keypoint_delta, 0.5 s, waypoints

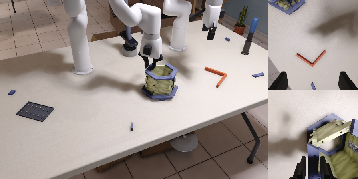R 80 660 1052, 0 100 0, 91 0 -42, 27. L 372 541 1157, 0 100 0, -3 0 100, 89. Camera 1572, 0 62 79, 100 0 0

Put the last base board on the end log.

R489462471498500503505500498 L565536501501499480499499521
